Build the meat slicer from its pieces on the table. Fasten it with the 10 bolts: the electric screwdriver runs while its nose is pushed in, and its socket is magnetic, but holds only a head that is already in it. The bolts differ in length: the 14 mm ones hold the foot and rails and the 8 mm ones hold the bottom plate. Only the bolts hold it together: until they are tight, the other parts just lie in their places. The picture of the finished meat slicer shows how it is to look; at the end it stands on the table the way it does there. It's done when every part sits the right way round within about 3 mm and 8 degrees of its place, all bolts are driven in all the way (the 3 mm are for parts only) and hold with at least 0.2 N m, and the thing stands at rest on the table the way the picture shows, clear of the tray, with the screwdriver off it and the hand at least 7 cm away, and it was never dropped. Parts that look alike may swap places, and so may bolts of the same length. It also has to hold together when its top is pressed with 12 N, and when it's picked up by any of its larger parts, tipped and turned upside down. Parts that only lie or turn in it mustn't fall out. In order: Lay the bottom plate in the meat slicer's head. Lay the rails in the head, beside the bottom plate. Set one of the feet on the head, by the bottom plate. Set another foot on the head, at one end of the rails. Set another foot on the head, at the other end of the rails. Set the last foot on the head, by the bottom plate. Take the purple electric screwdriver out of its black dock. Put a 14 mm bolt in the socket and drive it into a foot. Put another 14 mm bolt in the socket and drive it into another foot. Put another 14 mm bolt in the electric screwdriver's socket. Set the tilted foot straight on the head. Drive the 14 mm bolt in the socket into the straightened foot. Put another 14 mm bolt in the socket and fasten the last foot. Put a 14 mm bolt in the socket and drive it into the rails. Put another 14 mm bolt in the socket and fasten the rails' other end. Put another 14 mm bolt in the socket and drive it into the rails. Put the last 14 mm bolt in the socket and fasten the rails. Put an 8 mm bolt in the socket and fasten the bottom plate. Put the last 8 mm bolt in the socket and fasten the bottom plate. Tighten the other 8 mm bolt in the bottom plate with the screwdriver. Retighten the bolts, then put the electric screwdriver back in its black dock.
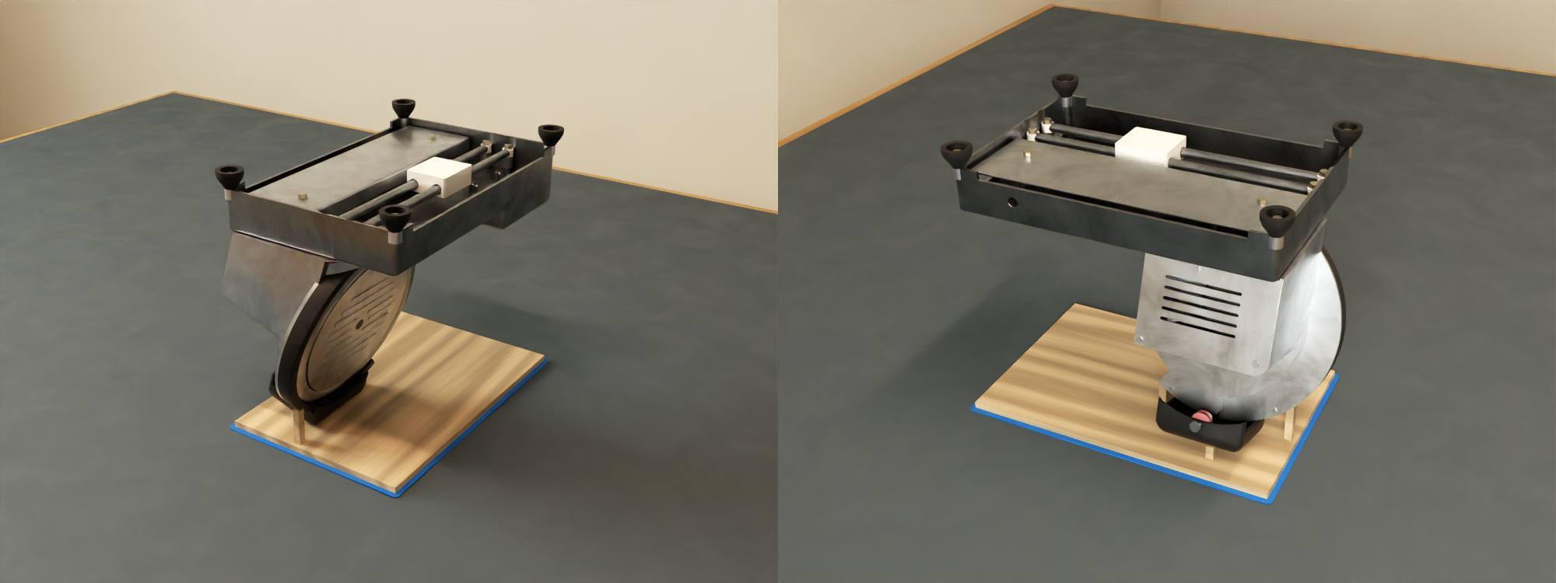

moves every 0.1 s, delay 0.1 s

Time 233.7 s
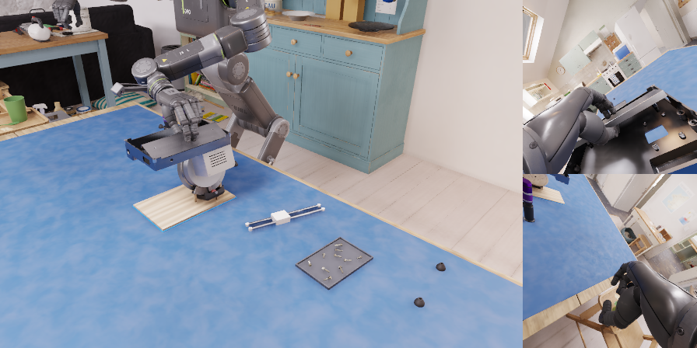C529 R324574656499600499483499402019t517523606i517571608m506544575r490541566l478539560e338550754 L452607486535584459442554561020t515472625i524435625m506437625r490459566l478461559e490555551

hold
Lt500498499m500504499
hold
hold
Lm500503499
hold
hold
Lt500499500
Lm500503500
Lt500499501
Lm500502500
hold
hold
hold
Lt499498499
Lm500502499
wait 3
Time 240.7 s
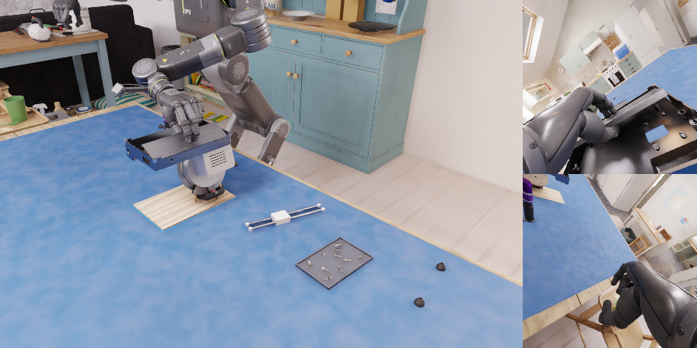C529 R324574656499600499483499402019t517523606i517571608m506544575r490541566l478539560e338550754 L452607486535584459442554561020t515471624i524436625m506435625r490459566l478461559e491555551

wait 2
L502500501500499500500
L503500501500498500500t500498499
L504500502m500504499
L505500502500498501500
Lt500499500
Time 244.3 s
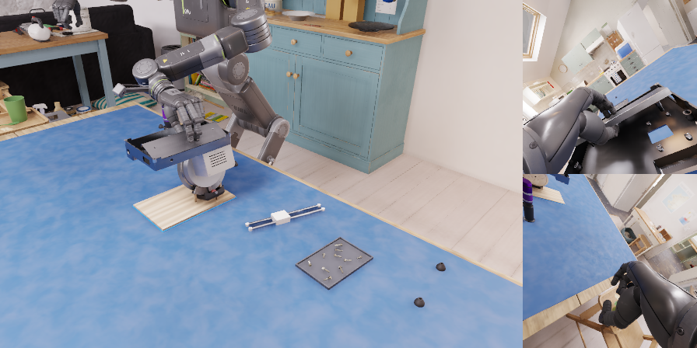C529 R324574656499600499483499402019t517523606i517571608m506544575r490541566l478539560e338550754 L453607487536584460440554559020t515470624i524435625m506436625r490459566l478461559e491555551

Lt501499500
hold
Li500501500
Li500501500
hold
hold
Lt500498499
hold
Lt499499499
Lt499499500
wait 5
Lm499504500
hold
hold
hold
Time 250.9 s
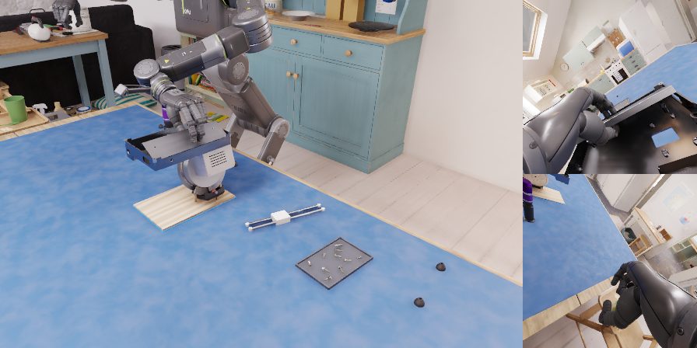C529 R324574656499600499483499402019t517523606i517571608m506544575r490541566l478539560e338550754 L455607486536584461439554558019t515471625i524436625m506437625r490459566l478461559e491556551

Lm500500501
Lt500499499
Lm500499500
hold
Lm499500500
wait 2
Lt500501500
hold
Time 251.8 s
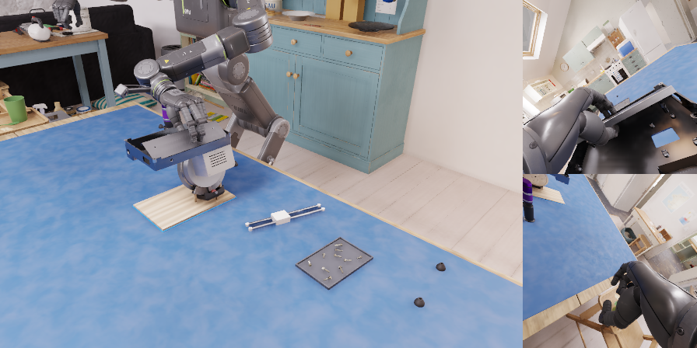C529 R324574656499600499483499402019t517523606i517571608m506544575r490541566l478539560e338550754 L455607486536584461439554558019t515470624i524436625m506436626r490459566l478461559e492556551

hold
hold
Lt501499500
hold
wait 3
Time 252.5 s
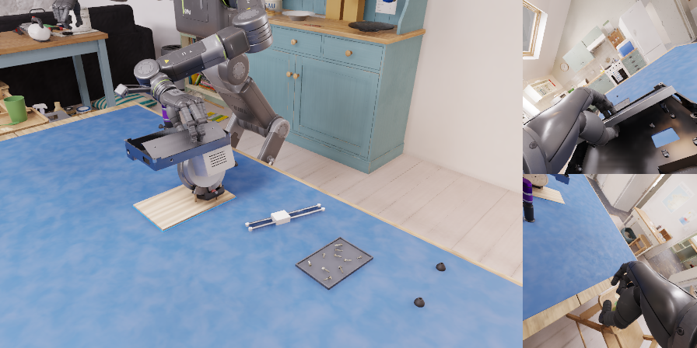C529 R324574656499600499483499402019t517523606i517571608m506544575r490541566l478539560e338550754 L455607486536584461439554558020t516471624i524436625m506436626r490459566l478461559e492556551

Lt500499501
hold
hold
hold
Lm501500500
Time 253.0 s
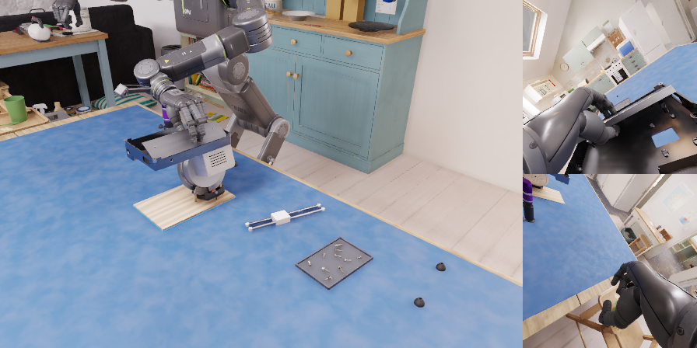C529 R324574656499600499483499402019t517523606i517571608m506544575r490541566l478539560e338550754 L455607486536584461439554558020t515471625i524436625m506436626r490459566l478461559e492556551

Lt499499499
hold
Lm500500499
hold
hold
hold
L501499501m500500501
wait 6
Lt501500500
hold
hold
hold
hold
hold
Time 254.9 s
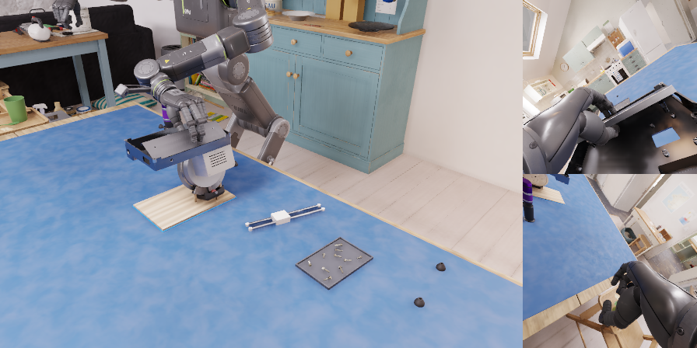C529 R324574656499600499483499402019t517523606i517571608m506544575r490541566l478539560e338550754 L455607486536584461439554558020t515471624i524436625m507435626r490459566l478461559e492556551

Lt499500500
hold
hold
hold
hold
L501499500
hold
L502499500
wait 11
Lt501500500
hold
hold
hold
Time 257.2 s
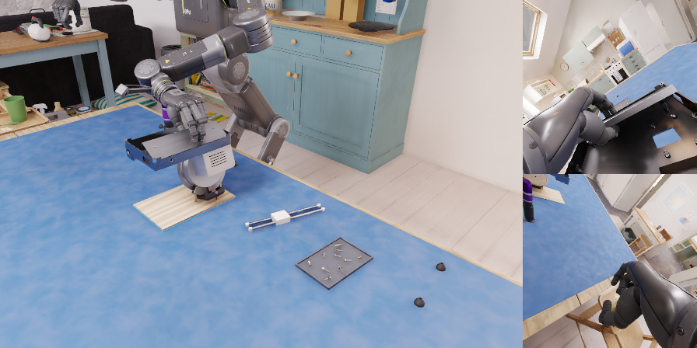C529 R324574656499600499483499402019t517523606i517571608m506544575r490541566l478539560e338550754 L455607486536584461439554558020t516471624i524436625m507435626r490459566l478461559e492555551

hold
Lt500499500
hold
Lt499499500
hold
hold
hold
Lt500499499
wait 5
Lt500500501
hold
hold
hold
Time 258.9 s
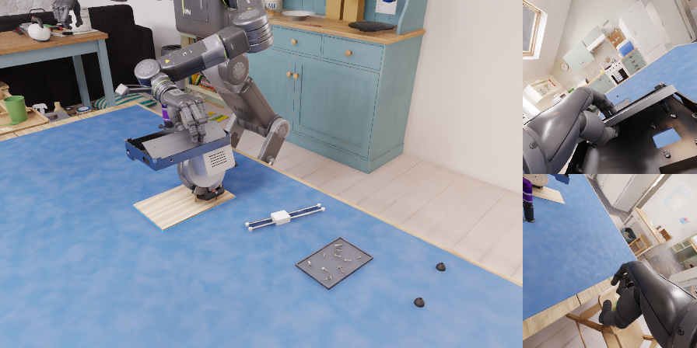C529 R324574656499600499483499402019t517523606i517571608m506544575r490541566l478539560e338550754 L455607486536584461439554558020t515471625i524436625m507435626r490459566l478461559e492555551

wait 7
Lt500499499
hold
hold
hold
hold
hold
Lt500500501
hold
Lt500501500
hold
hold
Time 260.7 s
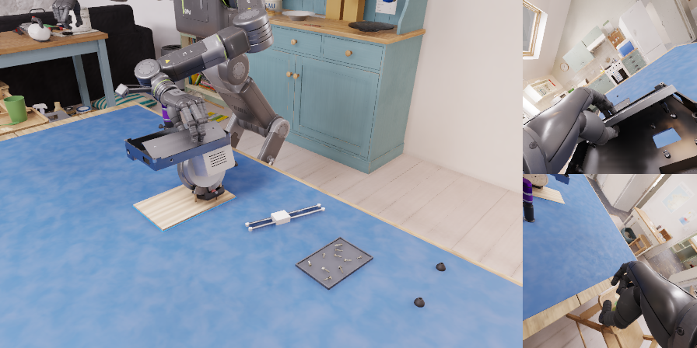C529 R324574656499600499483499402019t517523606i517571608m506544575r490541566l478539560e338550754 L455607486536584461439554558020t515471624i524436625m507435626r490459566l478461559e492555551

hold
Lt500499500
hold
hold
hold
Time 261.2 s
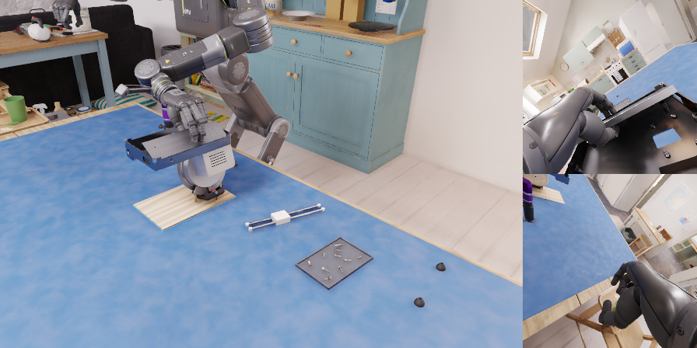C529 R324574656499600499483499402019t517523606i517571608m506544575r490541566l478539560e338550754 L455607486536584461439554558020t515471624i524436625m507435626r490459566l478461559e492555551

Lt501503501i500496500m500497500
Lt501510501i500491500m500491500
Lt501517500i500486500m500486500
Lt500523499i500483500m500483500
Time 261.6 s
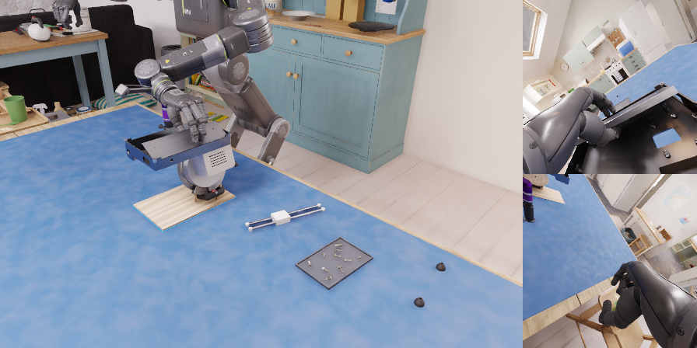C529 R324574656499600499483499402019t517523606i517571608m506544575r490541566l478539560e338550754 L455607486536584461439554558032t516477625i524430626m507430626r490459566l478461559e492555551

Lt500518499i500487500m500487500
Lt499517499i500492500
Lt499515499
hold
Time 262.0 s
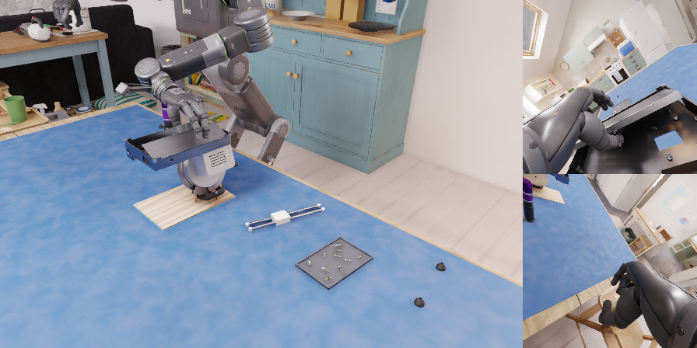C529 R324574656499600499483499402019t517523606i517571608m506544575r490541566l478539560e338550754 L456606486536584460438554558060t516489624i524414626m507415626r490459566l478461559e492555551

Lt498514499
L499502501
L499501501
L500497501t498512499
L500492501
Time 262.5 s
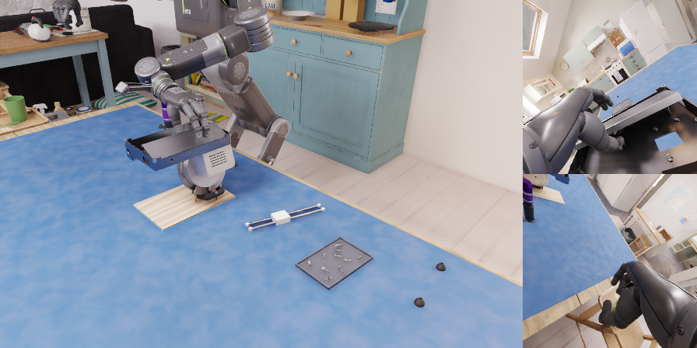C529 R324574656499600499483499402019t517523606i517571608m506544575r490541566l478539560e338550754 L456606486536584460438553558064t516493624i524414626m507414626r490459566l478461559e492555551

L500485500
L501479500500500499500t500499500
L501476501t501492501
L501476501t501490501
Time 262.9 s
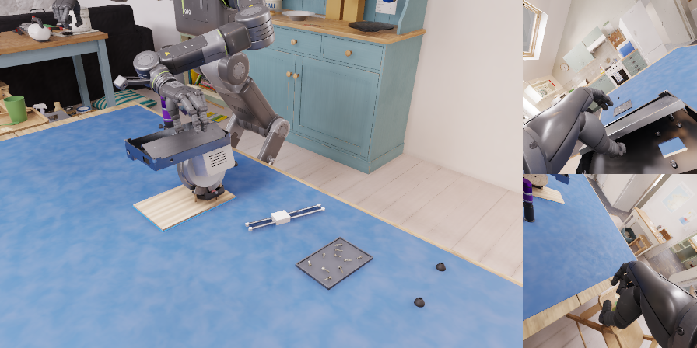C529 R324574656499600499483499402019t517523606i517571608m506544575r490541566l478539560e338550754 L455601486537584461439554558074t514503623i524414626m507414626r490459566l478461559e493553550

L501481500t501492501
L501488500t500493501
L500494500t500498500
hold
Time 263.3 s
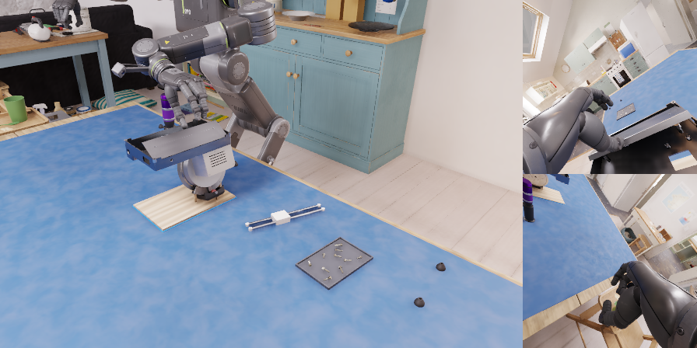C529 R324574656499600499483499402019t517523606i517571608m506544575r490541566l478539560e338550754 L456594486537584461439554558064t515493625i524414626m507414626r490459566l478461559e495550550

hold
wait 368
Lt500504500i498495500m499509497
Lt500510500i495488500m498524486
Lt500516499i494484499m499539464
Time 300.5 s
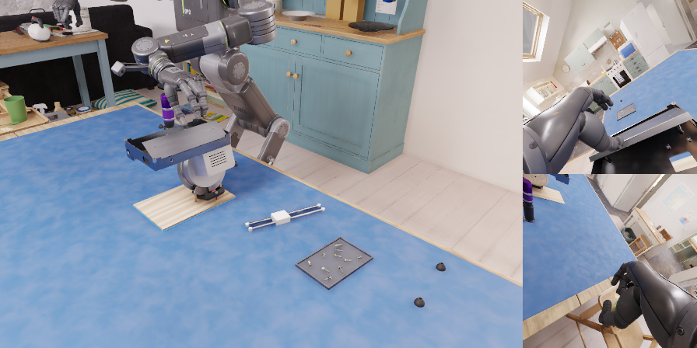C529 R324574656499600499483499402019t517523606i517571608m506544575r490541566l478539560e338550754 L455593486537584461439554558063t515493624i524413626m507416625r490459566l478461559e495550550

Lt500516499i494488499m500531457
Li495493498m501516469
Li497497499
Li499498499m501501494
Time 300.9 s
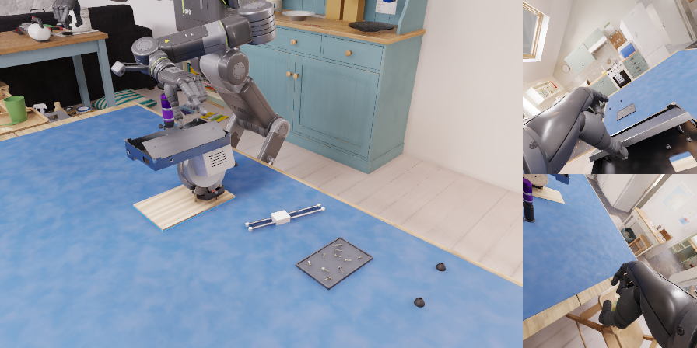C529 R324574656499600499483499402019t517523606i517571608m506544575r490541566l478539560e338550754 L455593486537584461439554558070t515512623i516396625m506456581r490459566l478461559e495550550

Lm500500495
hold
hold
hold
